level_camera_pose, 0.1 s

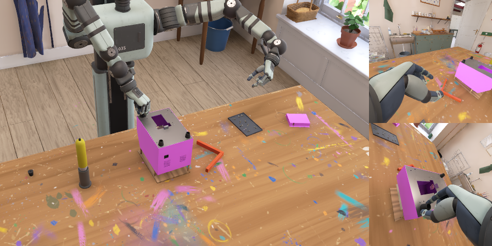R -100 1011 1293, 1 100 0, 87 -1 -49, 6, tips 13 25 104, 13 52 105, 5 37 56, -8 35 50. L 345 931 1442, -76 62 -21, -27 0 96, 23, tips 12 -15 105, 13 -64 106, 5 -36 62, -9 -34 55. Base. Camera 1218, 4 63 78, 100 -7 0
R475753573501600500587499451006t500500500i500500500m500500500r500500500 L586733611424562479473500596023t500500500i500500500m500500500r500500500 B500500500

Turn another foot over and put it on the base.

R475754573501600500587499451000t501505499i501496499 Lt500499500i500501500
